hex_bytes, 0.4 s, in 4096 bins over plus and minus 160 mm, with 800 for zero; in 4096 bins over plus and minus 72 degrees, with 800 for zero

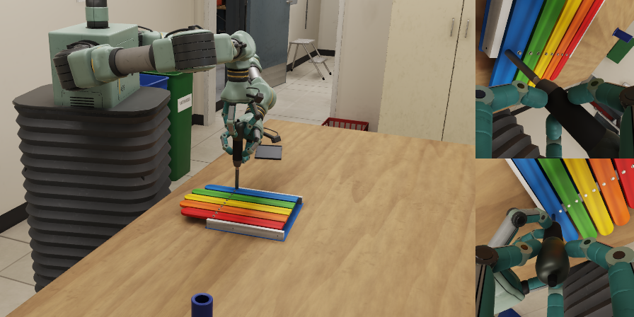R 9 458 1501, 1 100 -2, -98 0 -17, 28, tips 0 -25 144, 19 10 143, -17 11 143. L 13 536 1502, -31 59 -74, 69 -40 -60, 27, tips 0 24 132, 16 -8 128, -19 -12 132. Base. Camera 1421, 1 34 94, 100 -2 0

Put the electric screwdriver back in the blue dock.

8018097ED800800800E8080080080080080080080080080082D7F880A800800800C7C80087183D80A82B7D17AE78E83D800800800
